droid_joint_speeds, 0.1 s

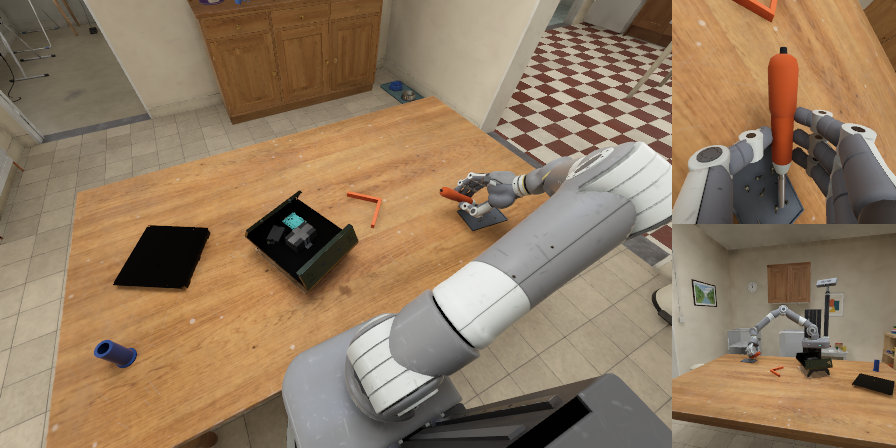R joints 88 51 23 83 12 64 -78, 414 -553 83, 62 21 -76, 71 -56 42, 23, tips 0 -26 175, 30 20 178, 0 20 178, -30 21 178. Torso joints 671. Base. Camera 8 124 774, 56 -26 -79, -42 -91 0

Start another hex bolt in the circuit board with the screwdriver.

[0.03, 0.00, 0.00, 0.01, -0.01, 0.01, -0.03, 0.95, 0.000, 0.000, 0.000, 0.000, 0.000, 0.000, 0.000, 0.000, 0.000, 0.000, 0.000, 0.000, 0.000, 0.000, 0.000, 0.00]
